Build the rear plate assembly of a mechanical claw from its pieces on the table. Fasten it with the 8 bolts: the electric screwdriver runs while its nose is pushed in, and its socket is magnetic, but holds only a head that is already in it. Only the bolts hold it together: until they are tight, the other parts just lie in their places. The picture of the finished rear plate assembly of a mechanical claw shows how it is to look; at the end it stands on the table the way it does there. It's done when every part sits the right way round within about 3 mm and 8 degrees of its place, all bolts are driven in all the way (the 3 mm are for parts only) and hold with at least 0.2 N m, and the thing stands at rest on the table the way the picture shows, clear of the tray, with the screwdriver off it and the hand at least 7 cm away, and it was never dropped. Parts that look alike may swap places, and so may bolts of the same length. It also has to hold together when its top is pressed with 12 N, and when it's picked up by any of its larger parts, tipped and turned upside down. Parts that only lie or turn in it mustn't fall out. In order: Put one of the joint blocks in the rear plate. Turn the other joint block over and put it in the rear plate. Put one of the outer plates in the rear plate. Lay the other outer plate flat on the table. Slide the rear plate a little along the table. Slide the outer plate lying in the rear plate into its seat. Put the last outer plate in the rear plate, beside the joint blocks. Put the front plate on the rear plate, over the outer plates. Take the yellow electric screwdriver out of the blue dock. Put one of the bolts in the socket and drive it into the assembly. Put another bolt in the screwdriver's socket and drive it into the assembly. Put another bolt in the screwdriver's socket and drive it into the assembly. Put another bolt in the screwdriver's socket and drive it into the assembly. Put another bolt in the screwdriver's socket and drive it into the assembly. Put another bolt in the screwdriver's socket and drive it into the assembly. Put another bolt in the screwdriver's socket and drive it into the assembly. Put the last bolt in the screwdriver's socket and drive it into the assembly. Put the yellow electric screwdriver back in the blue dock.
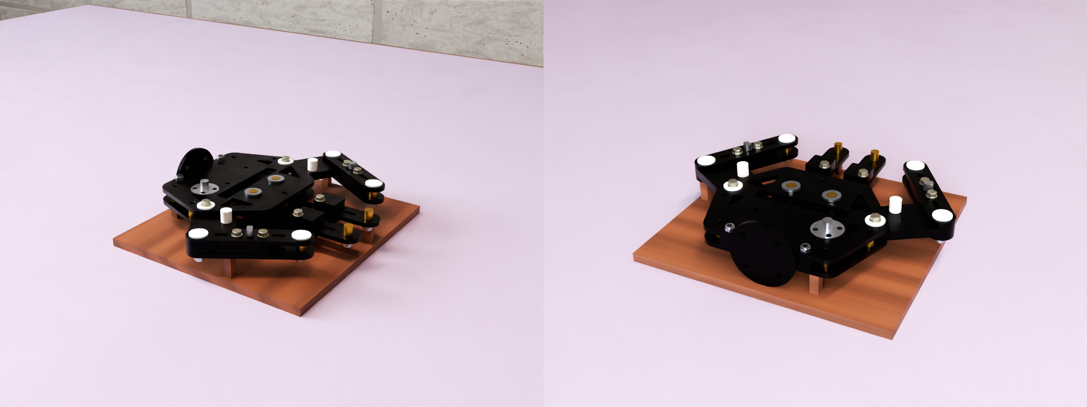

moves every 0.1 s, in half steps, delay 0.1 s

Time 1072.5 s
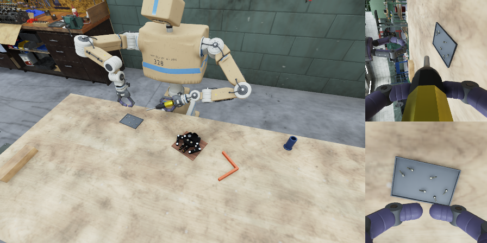C547 R400696469500600502598500480006t500488630i500511631e360602494 L458687461406534502534594499028t500523630i500479630e579653451

R506538501499418498500e508520487 L552416463499500476500
R506540501500416500500 L565434454500502463500
R507540502500414500500 L575454444498502451500
R507540502500416500500 L582472439499500446500
R507540502497418500500 L582478436498498444500t500484490
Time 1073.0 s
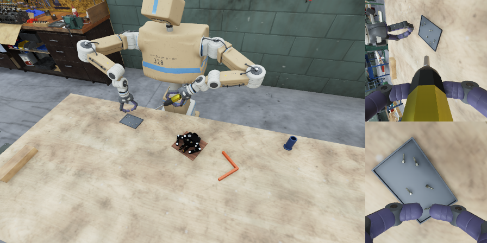C547 R402706469499600502589500547006t500488630i500511631e362607491 L474673451420559503559580498028t500523630i500479630e585629445

R507542502497416500500e515520486 L581476434497498442500e476404485
R507540502499416498500 L578472437497498442500
R506538501500418500500 L579470436498498441500
R506534501498422501500e508532491 L578472434498500441500e444420485
R504530502499434498500 L576478438498500444500e437412492
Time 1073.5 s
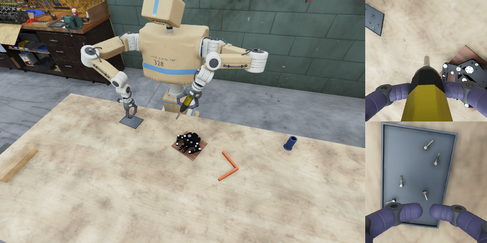C547 R403718469498600501532500595006t500488630i500511631e365613487 L496669434458591501591542497028t500523630i500479630e580606442

R502524503499448498500 L577474440498500444500e430402500
R502514503498468501500 L568474451498498451500e430414507
L554478462498498461500e439434508
R501500502500496500500 L534486475498498474500e453458508
L516490488
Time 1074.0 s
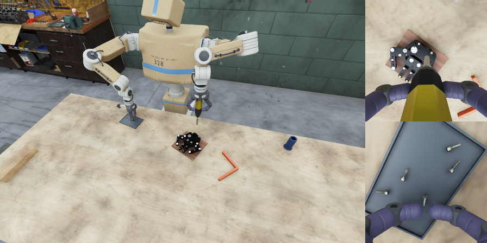C547 R403722469498600500499500600006t500488630i500511631e367617485 L514664420499600500600501497028t500523630i500479630e564584443

hold
hold
hold
hold
hold
hold
hold
hold
hold
hold
hold
hold
Lt500484491
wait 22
R500500503
R500510503500498500500
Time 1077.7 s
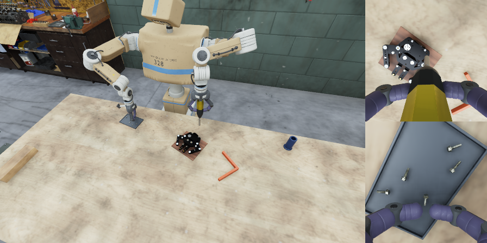C547 R403722469498600500499500600006t500488630i500511631e367617486 L515664419500600500600500498028t500523630i500479630e563583443

R500518503
R500518503499498498500e497526502
R500514503
hold
R501500502
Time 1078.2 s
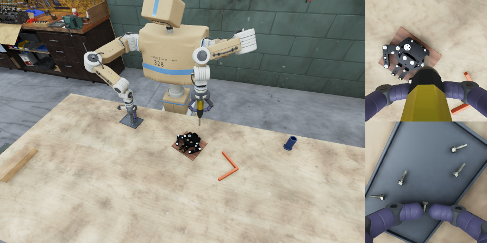C547 R403727469499600500498500600006t500488630i500511631e366621486 L515664419500600500600500498028t500523630i500479630e563583444

hold
hold
hold
R500498503
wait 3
R500500503i500501500
Rt500502499i500499499
R500502503t500503499i500496498
Rt500505498i500493497
R500502503
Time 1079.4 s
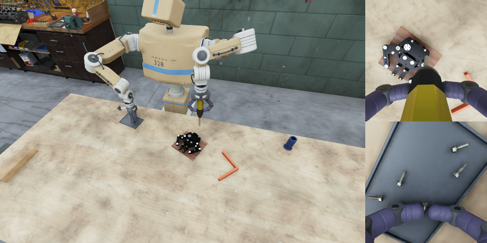C547 R403727469499600500498500600001t500491629i500508629e366622486 L515664419500600500600500498028t500523630i500479630e563583444

Rt500499501i500501502
Ri500503503
Rt500499501i500501502
Rt500502499i500497499
R501500502498500501500t500503498i500495497
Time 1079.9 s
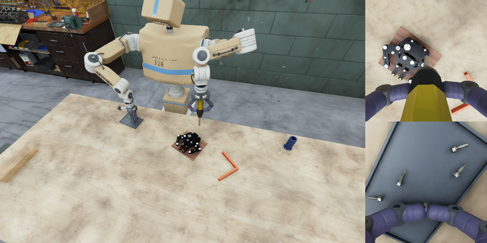C547 R403727469499600500498499600000t500492629i500508629e366622486 L515664419500600500600500498028t500523630i500479630e563583444

hold
R500500500t500503499i500495498
hold
Li500524486
hold
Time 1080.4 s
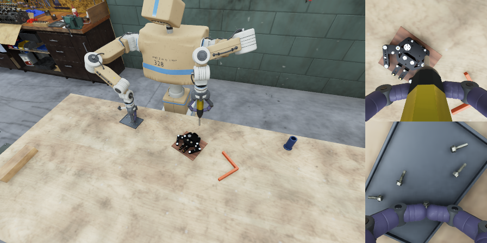C547 R404727469498600500498500600000t500493629i500507629e367622486 L515664419500600500600500498028t500523630i500479630e563583444

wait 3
Re480552520
hold
Ri500494497
hold
R500502503
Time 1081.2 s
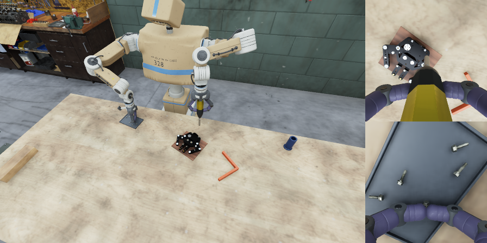C547 R404727469499600500498500600000t500493629i500507629e364628488 L515664419500600500600500498028t500523630i500479630e563583444

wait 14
R497498502
R497496502
R498490501
R500484503500502500500t500504498 L498496504
R498482501500518500500 L490500510499500506500e503498500
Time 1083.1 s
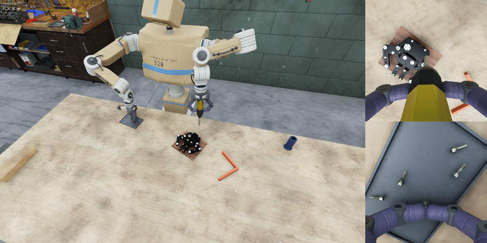C547 R403726469499600500498500600000t500492629i500507629e363627488 L515664419500600500600500498028t500523630i500479630e563583444

R498484501500538500500 L477506520500500513500e512500503
R496488501500564500500 L463510530500500523500
R493494500500586500500 L452516539502500529500
R493496500500596500500 L446520541501500532500
R493496500500596503500 L444522542501500534500
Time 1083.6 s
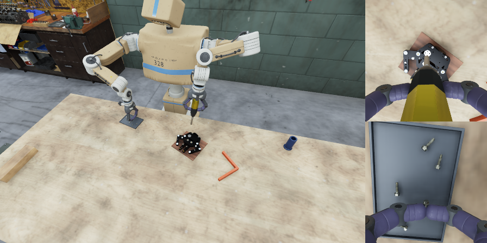C547 R402723469499600501556500583000t500493629i500507630e361628490 L504669426481598500598519498028t500523630i500479630e569588443

R491496502500598503500e498506504 L444526542501500534500
R490496500500598500500 L445528544501500534500
R492498499500596500500e495504504 L442530546501500534500
R493498500500600500500e499494498 L439532548502500536500
R494496499500600500500 L436532548502500536500
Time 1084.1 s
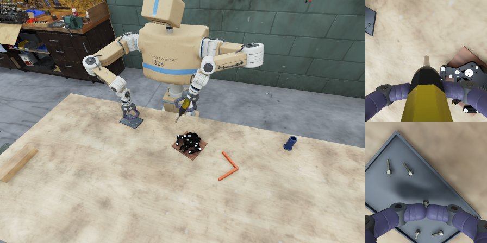C547 R401723468499600502600501508000t500493629i500507630e360629491 L488677438452588501588548498028t500523630i500479630e575601441

R493494498500598500500 L436532545499500536500
R493498500500598500500i500494497e497504502 L434538545499500536500
R491496502501598502500e499490498 L435538544501500534500
R491496502501598502500 L434540542501500534500
R492496499500600500500 L430542543500500537500
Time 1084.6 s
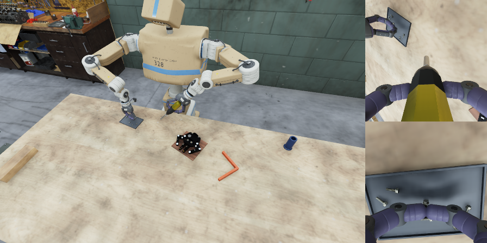C547 R399723467500600502569501427000t500493629i500507630e359629492 L470687448428569501569572498027t500523630i500479630e573622437

R490498500500598497500e490508513 L431544542499500536500e479610506
R492496499501594494500 L431544542501500534500
R493496500502578489500 L427548542501500534500
R494498502502554483500 L426548541500500533500
R494498502500528480500 L429544536499500526500e446592528
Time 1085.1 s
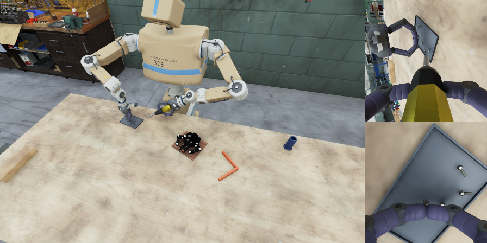C547 R397722466508600501505501400000t500493629i500507630e356631496 L452698457412547502547588499027t500523630i500479630e567645439

R497498502500510480500 L436536528499500518500
R498498501500502480500 L440530520500500513500
R500498500498500481500 L444522512499498508500
R500498500497498480500 L447518510e442522509
R498498501498498481500 L450514507
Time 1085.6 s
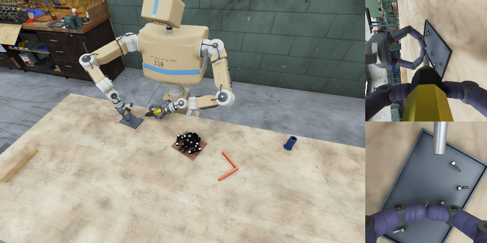C547 R397723466525597500497501400000t500493629i500507630e350632504 L436707462406535501535594499027t500523630i500479630e553663446

R500498503498500484500 L455512504
R500498503499502488500 L467508502
L481502502
R503496500
hold
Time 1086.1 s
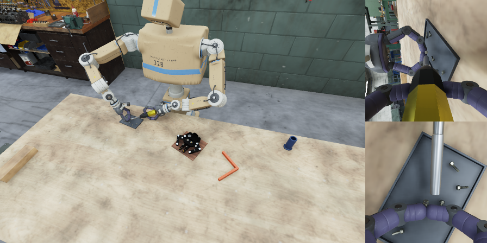C547 R396723466535594499497500400000t500493629i500507630e347634509 L426710463406535501535594499027t500523630i500479630e542666447

hold
hold
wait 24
Rt500505497
hold
hold
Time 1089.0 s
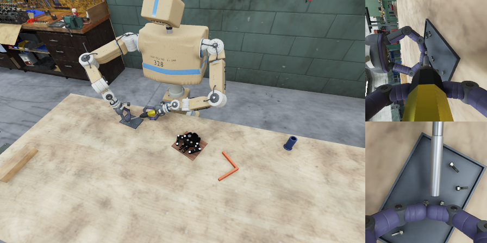C547 R396723466535594499497500400000t500493629i500507630e347634509 L426710463406535501535594499027t500523630i500479630e542666447

Rt500504497
Ri500494497
hold
hold
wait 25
L502496506
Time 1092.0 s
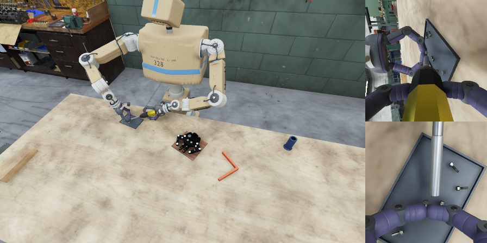C547 R396723466535594499497500400000t500493629i500507630e347634509 L426710463406535501535594499027t500523630i500479630e542666447

L500498510
L498498511
L497498510
R501494502 L496498505
L497498502
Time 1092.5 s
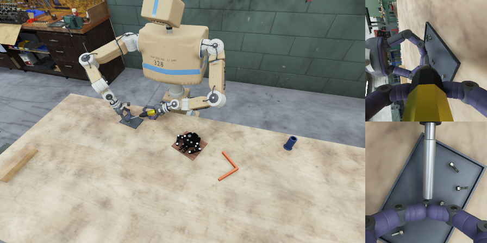C547 R396722466535594499497500400000t500493629i500507630e347633509 L425711465406535501535594499027t500523630i500479630e541667448

L496498501
L494500502
hold
L497498502i500523487
L496498501
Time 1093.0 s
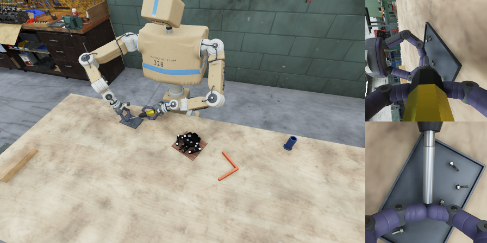C547 R396722466535594499497500400000t500493629i500507630e347633509 L424711465406535501535594499027t500523630i500479630e540667449

L494498502
L494498502
L491498502
L491498502
L492498503
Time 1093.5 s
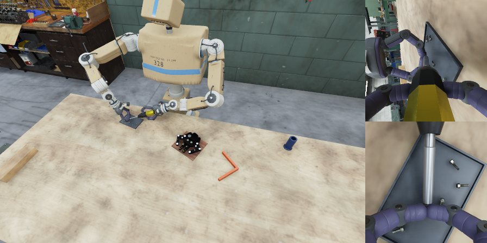C547 R395723466535594499497500400000t500493629i500507630e347633509 L422712465406535501535594499028t500524630i500479629e539668449

hold
hold
R508496501 Li500522488
Rt500503499
L501494502
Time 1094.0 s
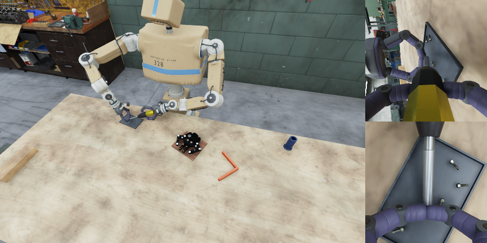C547 R395723466535594499497500400000t500494629i500505629e347633509 L422712465406535501535594499028t500524629i500479629e538668449

L504494502
Ri500496498 L504494502
Ri500495497 L504494502
L504494502
hold
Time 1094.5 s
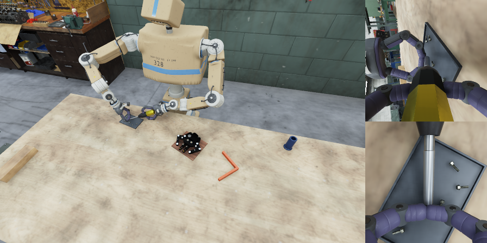C547 R396722466535594499497500400000t500494629i500505629e347633509 L423712465406535501535594499028t500524630i500480630e539668449

Rt500502499i500497499
hold
hold
Rt500503499i500496498
Rt500503498i500495497
Ri500495498
Rt500502499i500497499
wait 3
Rt500501499i500498499
R501498502
R498500501
R496502501t500501500
R492502503i500499500
R490500503
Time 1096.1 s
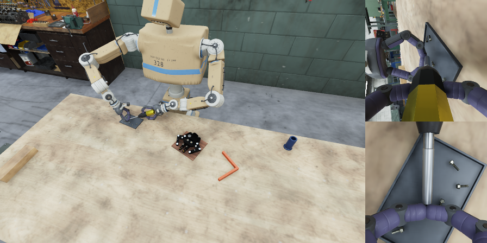C547 R395723466535594499497500400000t500493630i500505630e347634510 L423712465406535501535594499028t500524630i500480630e539668449

R488504501
R488504501
R507494502
hold
Ri500498499
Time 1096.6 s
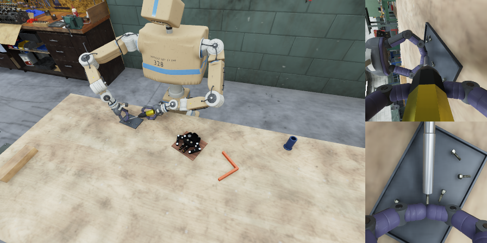C547 R393724466535594499497500400000t500493630i500506630e346634510 L423712465406535501535594499028t500524630i500480629e540668449

hold
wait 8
R506496501
R500498500
R492502499
R493502500
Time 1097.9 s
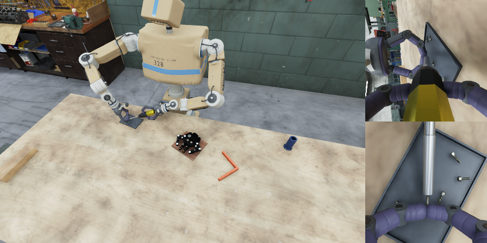C547 R393724466535594499497500400000t500493630i500506630e346634510 L423712465406535501535594499028t500524630i500480630e539668449

R497500502
hold
hold
hold
hold
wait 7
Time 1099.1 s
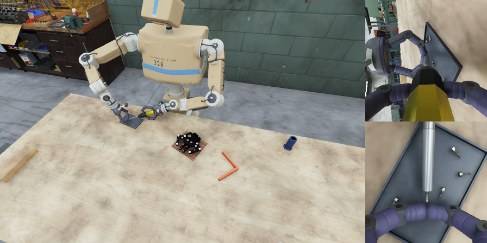C547 R392724466535594499497500400000t500493630i500506630e346634511 L423712465406535501535594499028t500524630i500480630e539668449

hold
hold
hold
hold
hold
hold
hold
hold
hold
hold
Li500522488
hold
hold
hold
hold
hold
hold
hold
hold
hold
hold
Lt500483490
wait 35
Ri500499499 L511488502
